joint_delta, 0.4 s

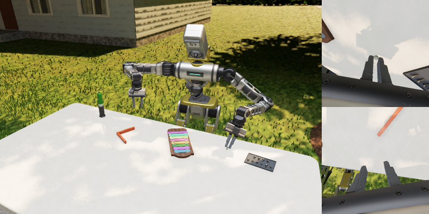R joints 87 80 -82 122 -88 94 25, 349 -330 153, 0 0 -100, 31 -95 0, 40. L joints 15 57 -18 112 -122 67 39, 472 297 53, 50 -24 -83, -8 94 -32, 11. Torso joints 346. Base. Camera 1642 364 835, -84 -34 -43, -37 93 -2

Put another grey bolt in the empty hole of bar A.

R500500500500501500499500 L727300363385495764700497
